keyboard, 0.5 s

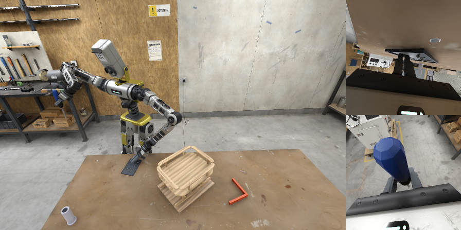R -864 506 1092, -80 60 -2, -2 0 100, 32. L -342 926 898, -72 56 -41, 49 -1 -87, 6. Base. Camera 944, -2 51 86, 100 4 0

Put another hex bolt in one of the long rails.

R> x10 L> d1 r35 s6 i1 e1 x6
